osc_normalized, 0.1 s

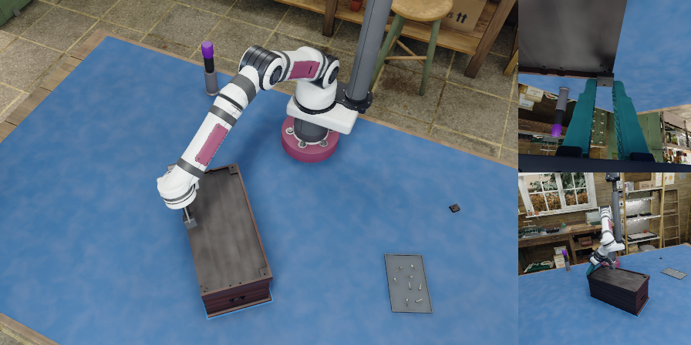R 372 -203 175, -50 -40 -77, 63 -77 -1, 18. Camera 835 221 1068, -51 -24 -82, -42 91 0

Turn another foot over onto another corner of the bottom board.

[-0.001, -0.001, -0.011, 0.000, 0.000, 0.000, 1.00]
